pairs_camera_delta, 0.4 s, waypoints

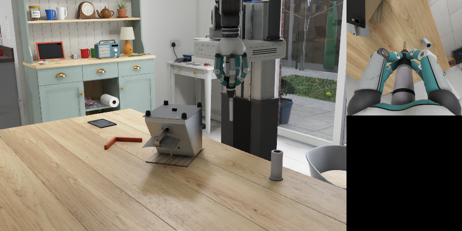R 195 -116 1405, 3 97 24, 58 18 -80, 25, tips 0 -20 145, 20 -6 146, 12 17 146, -12 17 146, -19 -6 146. Base. Camera 571, -2 -97 -24

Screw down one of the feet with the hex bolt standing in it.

position x=-146 y=-51 z=+44 rotation rx=+0.1 ry=+10.4 rz=+3.8 grip=-15 thumb thumb_x=+0 thumb_y=+17 thumb_z=-10 index index_x=-26 index_y=+11 index_z=-17 middle middle_x=-17 middle_y=-23 middle_z=-18 ring ring_x=+14 ring_y=-19 ring_z=-13 little little_x=+29 little_y=+11 little_z=-21 | base forward=+0 left=+0 turn_left=+0.0
